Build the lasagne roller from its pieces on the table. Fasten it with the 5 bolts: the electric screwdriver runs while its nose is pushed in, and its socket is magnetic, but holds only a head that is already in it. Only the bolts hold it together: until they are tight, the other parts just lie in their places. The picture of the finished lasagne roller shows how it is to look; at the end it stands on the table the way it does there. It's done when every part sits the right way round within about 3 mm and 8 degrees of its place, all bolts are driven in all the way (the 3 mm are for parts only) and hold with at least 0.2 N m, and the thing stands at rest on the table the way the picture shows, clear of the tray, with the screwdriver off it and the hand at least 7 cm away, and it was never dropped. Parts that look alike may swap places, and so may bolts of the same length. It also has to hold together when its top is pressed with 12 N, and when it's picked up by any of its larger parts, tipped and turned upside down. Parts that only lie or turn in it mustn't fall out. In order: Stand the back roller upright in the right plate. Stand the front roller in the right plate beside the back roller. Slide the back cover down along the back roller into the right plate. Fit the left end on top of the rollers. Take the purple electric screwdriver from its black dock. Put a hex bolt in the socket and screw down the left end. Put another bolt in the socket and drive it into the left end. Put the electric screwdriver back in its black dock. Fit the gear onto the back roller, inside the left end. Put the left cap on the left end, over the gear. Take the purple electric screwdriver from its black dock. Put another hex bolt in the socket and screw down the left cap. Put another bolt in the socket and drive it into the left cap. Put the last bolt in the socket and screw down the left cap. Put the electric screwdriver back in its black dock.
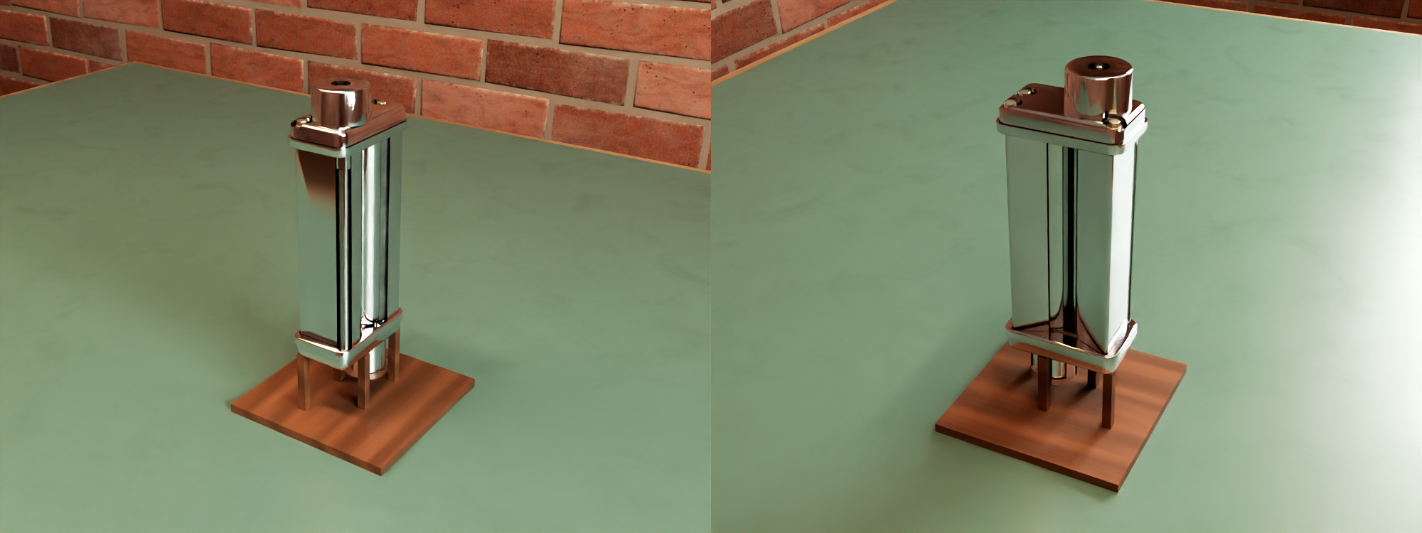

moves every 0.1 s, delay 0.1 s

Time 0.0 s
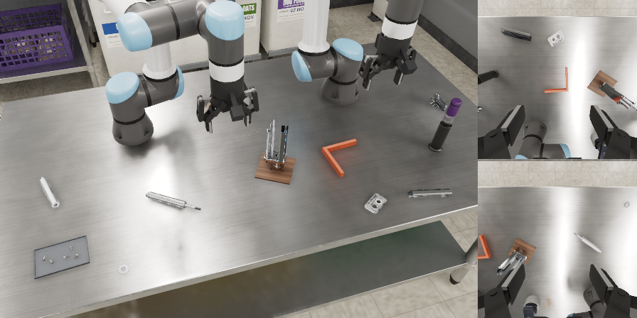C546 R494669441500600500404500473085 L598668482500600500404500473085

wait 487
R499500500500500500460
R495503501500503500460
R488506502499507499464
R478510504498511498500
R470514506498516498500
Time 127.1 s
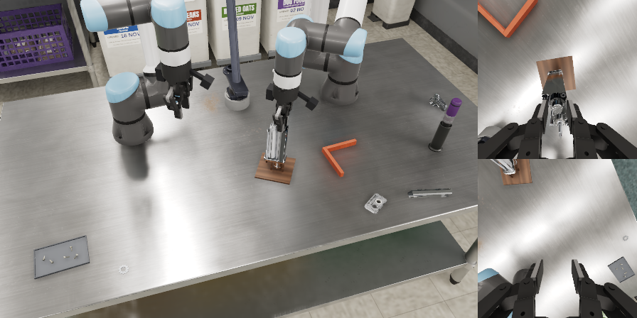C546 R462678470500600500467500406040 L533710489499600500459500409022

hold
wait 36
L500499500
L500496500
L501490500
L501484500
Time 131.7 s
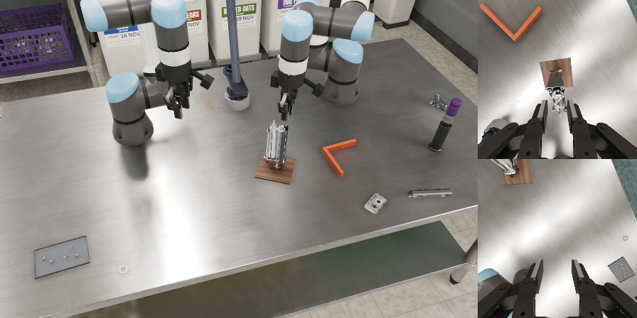C546 R462678470500600500467500406040 L537698489498600500460500408033

L536508489504495503500
L541515488504494503500
L543517487504494503500
L544517486504495503500
L544517487504495503500
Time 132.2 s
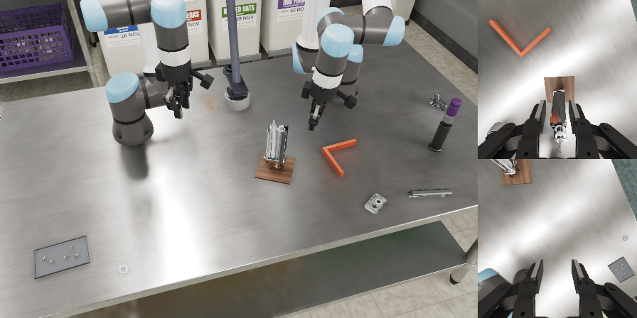C546 R462678470500600500467500406040 L558703482491599507469504405033

L543516488504494503500
L543517487504494503500
L543517487504495503500
L544516487505495503500
L545516487505494502500
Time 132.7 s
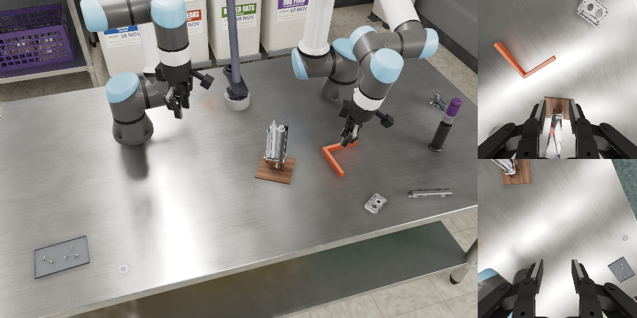C546 R462678470500600500467500406040 L582712475484598514478510403033

L545516487504494502500
L544516487504495502500
L544517487505495502500
L543517488505495502500
L544516487505495502500
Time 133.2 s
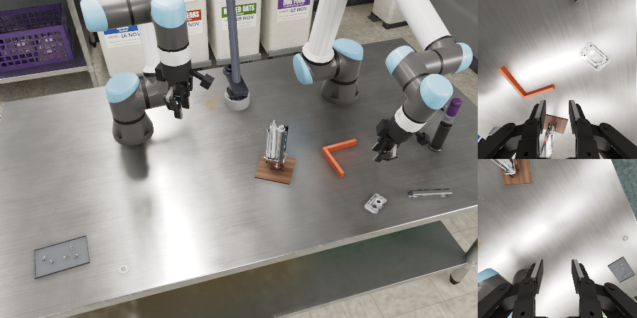C546 R462678470500600500467500406040 L606721468477595520488518402033

L544516487505495503500
L544517487505495503500
L544517486505495502500
L544517487505495502500
L543517488505495502500
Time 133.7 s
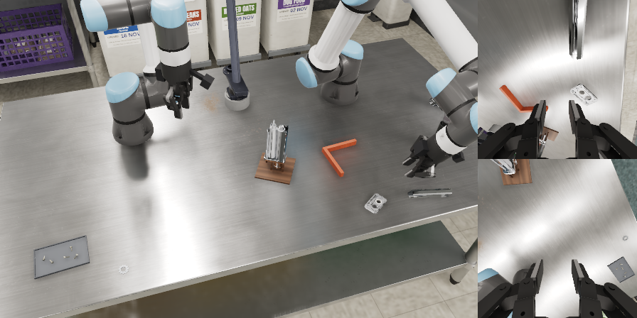C546 R462678470500600500467500406040 L631730461470591527496527404033

L543517488506495502500
L540516488506495501500
L536514489504496501500
L528511492503497501500
L519508495503498501500
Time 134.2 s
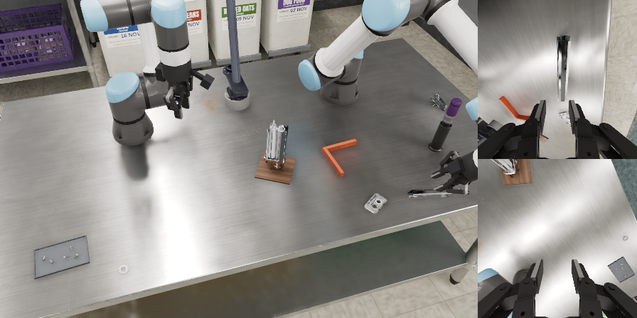C546 R462678470500600500467500406040 L652739455464588532503536407033

L510504496
L504501498500499500500
hold
hold
hold
hold
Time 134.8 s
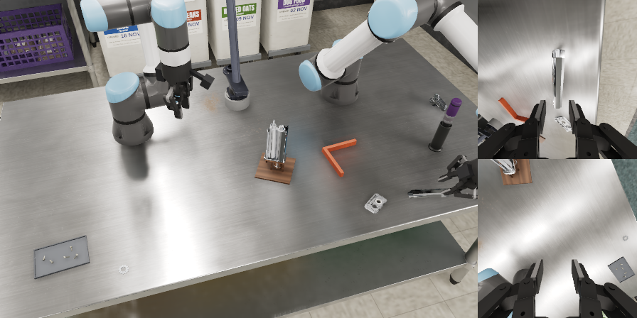C546 R462678470500600500467500406040 L656740453463587533505537407033

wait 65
L499502501
L498505502
L496509503
L495513505500501500500
L493516506
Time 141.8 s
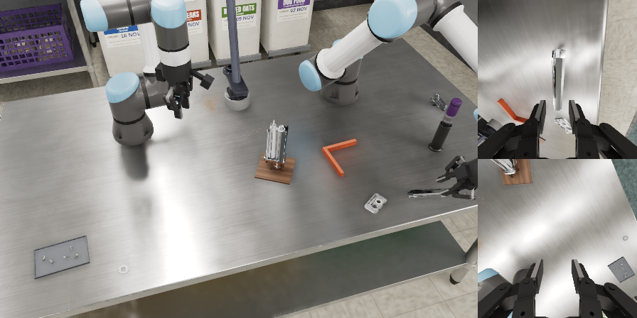C546 R462678470500600500467500406040 L655742454462587533505537407033

L492517507
L493516506
L495514505
L496510504
L497507503
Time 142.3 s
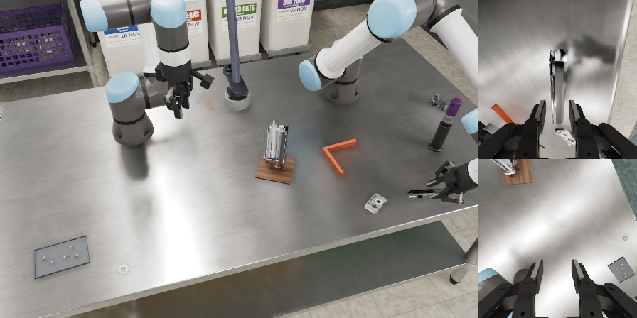C546 R462678470500600500467500406040 L652751457463586534504538407033

L498504502
L499502501
hold
hold
L501500500500500500467
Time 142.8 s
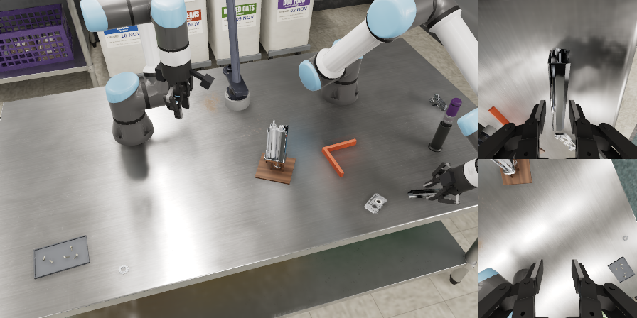C546 R462678470500600500467500406040 L651753458463587533504537407033

hold
hold
hold
hold
hold
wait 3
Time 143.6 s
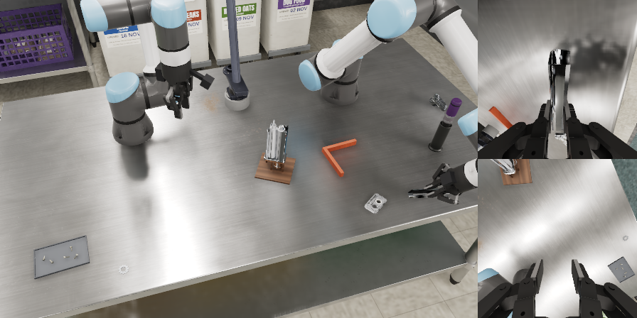C546 R462678470500600500467500406040 L651753458463587533504538407014

hold
hold
hold
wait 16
L499497500
L499493500
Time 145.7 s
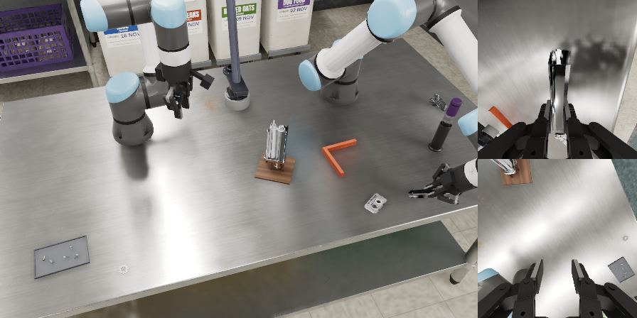C546 R462678470500600500467500406040 L651753458463587533504538407014

L500484500
L500475500
L498466499499502501500
L494460499499505503500
L488458497498509506500
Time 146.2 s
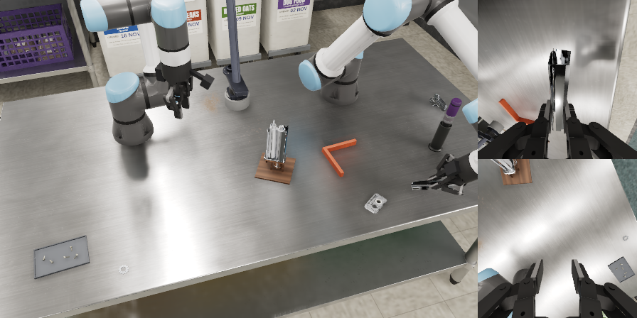C546 R462678470500600500467500406040 L650740458463587533502536407014

L481459496496514509500
L474463496493519512500
L468465497491522514500
L466469498491524515500
L465471498490524516500
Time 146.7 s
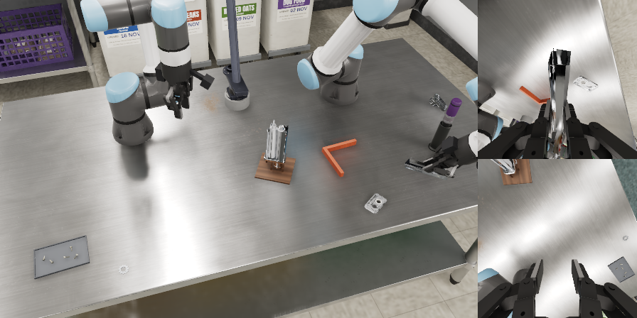C546 R462678470500600500467500406040 L637719457458583535466521409014

L466474499490524517500
L465476500489524517500
L466478501488524517500
L466479503488523517500
L466480504488522517500
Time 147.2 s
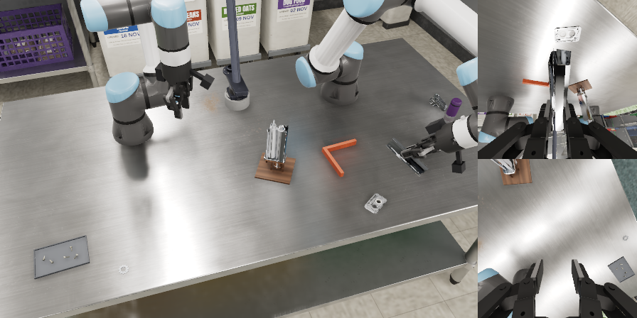C546 R462678470500600500467500406040 L618706457450577540427487433014

L465481504487522518500
L467482504486522518500
L467484505486521518500
L467485506486521518500
R501500500500499500512 L467486508486521518500
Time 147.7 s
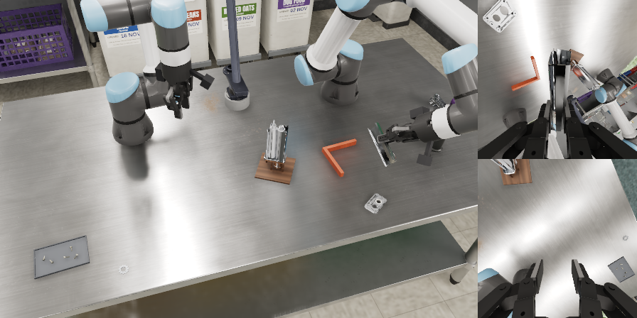C546 R462678470500600500467500406040 L600696459443570543418449475014

R505498502500496500500 L467486508485520518500
R511496504500493500500 L467487508485519519500
R519493507500486500500 L468488509484519519500
R527491509500480500500 L468489509484518519500
R535488512500475500500 L467490510483517519500
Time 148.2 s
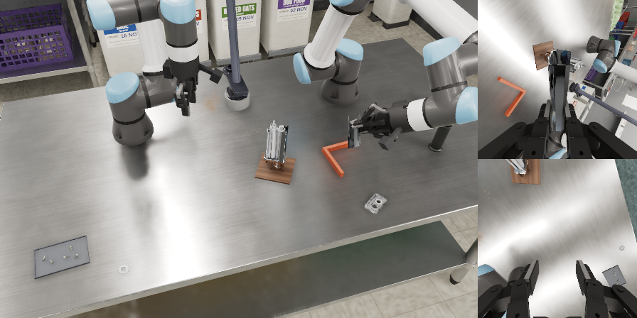C546 R468676472499600500483500401052 L581689464437562546440423523014

R539487514500471500500 L467491511483517519500
R541486515500469499500 L467491511483517519500
R542486515501469499500 L467492512483517519500
R541486515501469499500 L468493513482516519500
R541486515501469499500 L469495513482515520500
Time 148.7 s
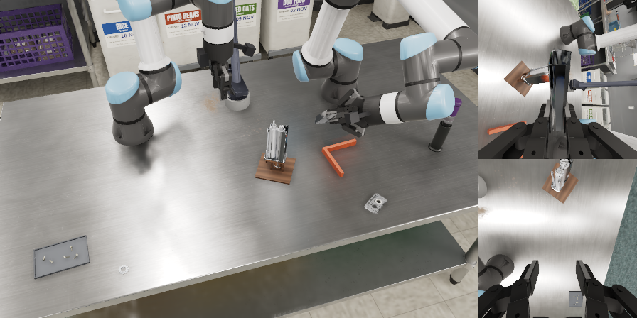C546 R490668480499600500537500407052 L563684470432554549483423561014

R542486515501469499500 L468496514481515520500
R542487515500470500500 L467498516481514520500
R541487515500470500500 L468499517481514520500
R540487515501470499500 L468502517481513520500
R536491513501473499500 L468505519480513520500
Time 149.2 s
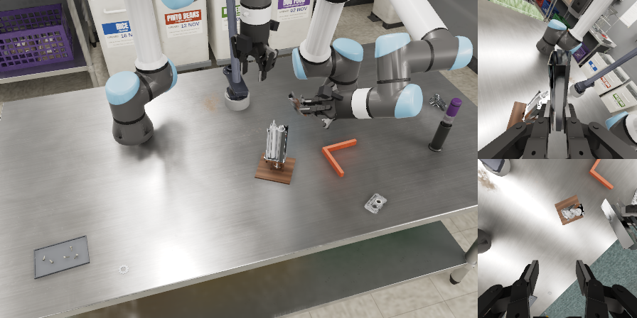C546 R512661488499600499582501443052 L545683479427545551529452583014

R529497510501478499500 L470508520480512520500
R521504507501485499500 L473511519482510518500
R513508504500491499500 L477512516485508515500
R506509502 L483510512489506511500
R502507501500499500500 L490507508493503507500
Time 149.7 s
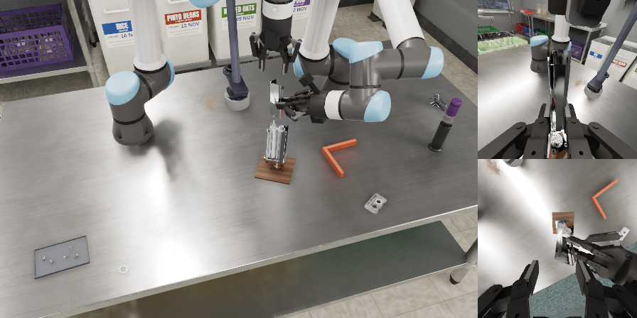C546 R525661492499600500596501472052 L530688489424537553555493583014

L495503504496501503500
R500501500 L499501501
L500500500500500500500
hold
hold
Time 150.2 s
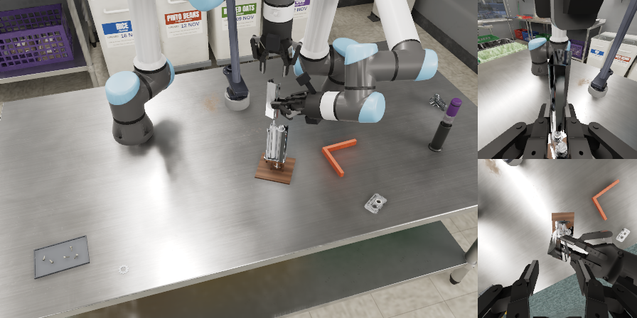C546 R525663492499600500596501472052 L528690490423536553556500583014

hold
hold
hold
hold
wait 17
R500502500
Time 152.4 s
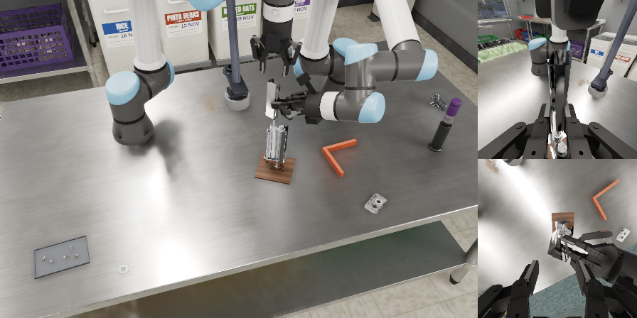C546 R525663492499600500596501472052 L528690490423536553556500583014

R501505500501502500500
R501509501501503500500
R500512501501504500500
R500514502500504499500
R501515501500503499500
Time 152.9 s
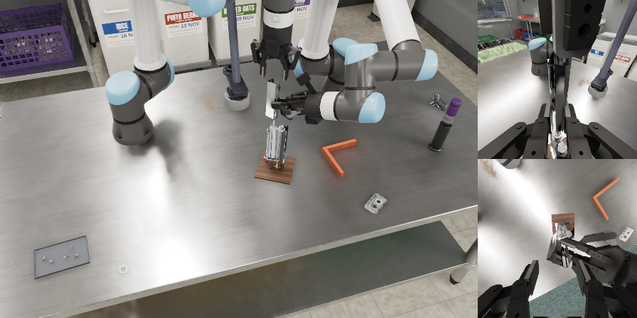C546 R525667493499600501594501467052 L528690490423536553556500583014

R501514501
R500512500500501500500
R500508500
R500506500
R500504500
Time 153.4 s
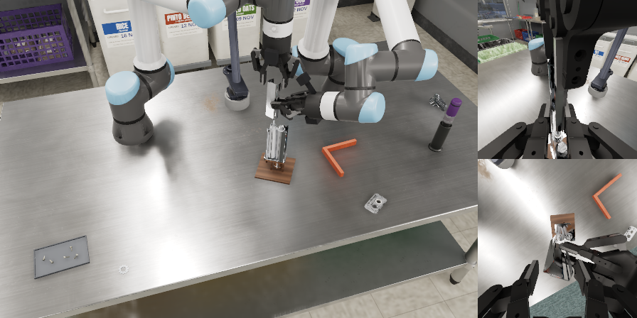C546 R525673493500600501594501465052 L528690490423536553556500583014

R500502500
hold
hold
R500500500500500500460
R500500500500500500460
R500500500500500500460
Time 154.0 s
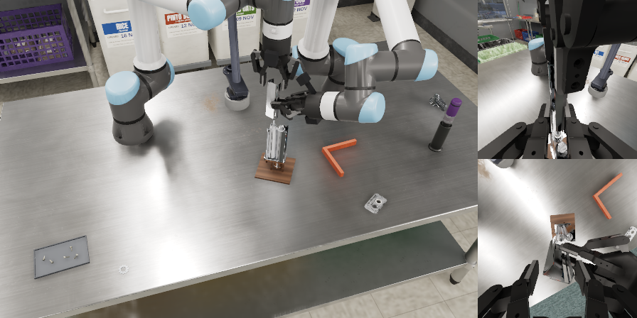C546 R525674493500600501594500465051 L528690490423536553556500583014

R500500500500500500490
R500500500500500500490
R500501500500500500490
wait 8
L500500500500500500518
hold
R500500500
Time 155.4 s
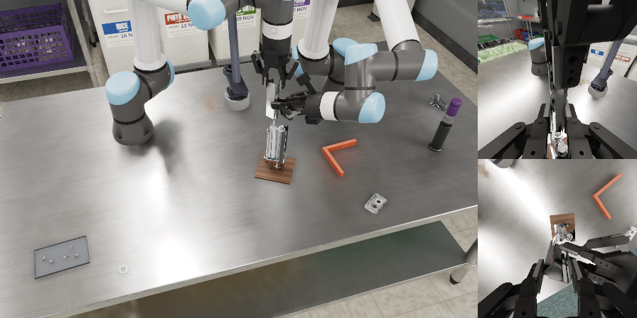C546 R525674493500600501594500465037 L528690490423536553556500583028

hold
hold
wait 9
R500500500500503501500 L502499499
R500500500500508501500 L505497497
R500500500500514500500 L510495493
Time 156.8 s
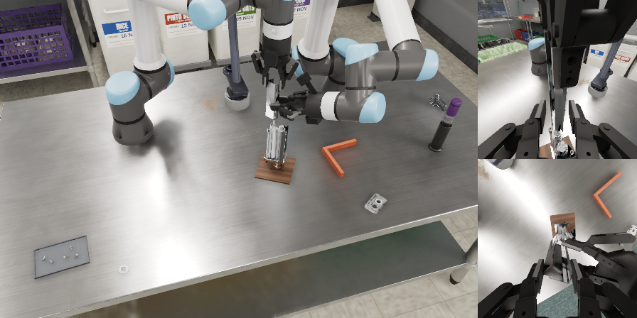C546 R525674493499600501592501462037 L529689490423536553556500583032

R500500499500520500500 L516493489
R500500499500525500500 L522490485
R499500500500529500500 L527490482500500499522
R499499500499530500500 L530496481501499495500
R500500500499530500500 L531504481503497490500
